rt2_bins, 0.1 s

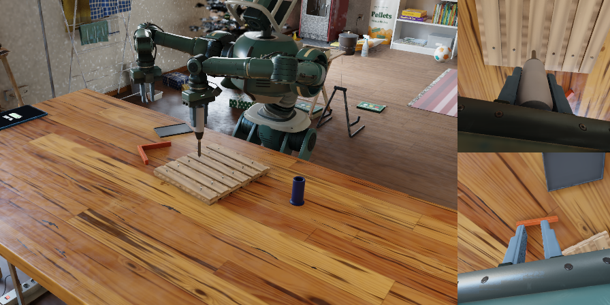R 386 -301 944, 0 1 -100, -88 47 1, 23. L 408 -25 928, 0 1 -100, 97 -25 0, 37. Base. Camera 1589 964 1592, -72 -52 -45, -59 80 2

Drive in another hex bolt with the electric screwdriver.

0 128 128 128 128 128 128 202 128 127 128 128 128 128 254 128 128 128
